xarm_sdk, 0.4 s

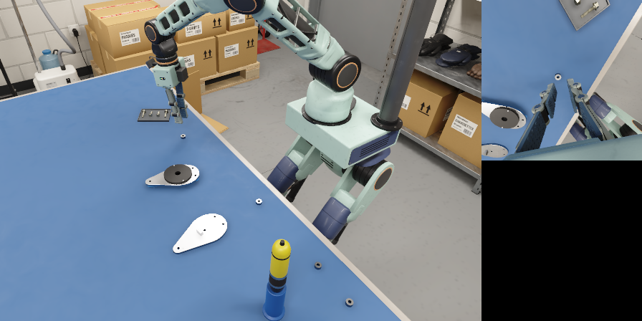R 372 -312 87, -8 9 -99, -80 -60 1, 25. Camera 769 656 752, -42 -64 -64, -84 54 1
arm.set_servo_cartesian([372.4, -312.2, 86.8, 179.6, 6.8, -53.1])
arm.set_gripper_position(153)

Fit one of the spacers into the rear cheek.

arm.set_servo_cartesian([380.4, -312.2, 43.9, 179.8, 7.0, -60.0])
